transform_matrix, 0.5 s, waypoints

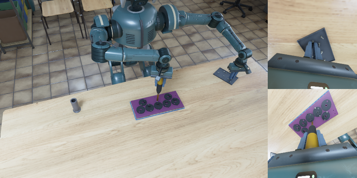R 419 19 193, 0 1 -100, -42 -91 -1, 30. L 374 607 18, 0 0 -100, -21 -98 0, 7. Base. Camera 1074 -352 1031, -61 20 -77, 31 95 1
right matrix: 0.909 -0.418 0.000 0.419 -0.418 -0.909 0.008 0.019 -0.004 -0.008 -1.000 0.193; gripper: 0.030
left matrix: 0.977 -0.212 -0.005 0.374 -0.212 -0.977 -0.003 0.607 -0.004 0.004 -1.000 0.018; gripper: 0.007
base: 0.000 0.000 0.000

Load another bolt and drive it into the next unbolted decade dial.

right matrix: 0.908 -0.418 0.000 0.418 -0.418 -0.908 0.009 0.019 -0.004 -0.008 -1.000 0.187; gripper: 0.000
left matrix: 0.978 -0.209 -0.004 0.374 -0.209 -0.978 -0.003 0.607 -0.004 0.004 -1.000 0.014; gripper: 0.000
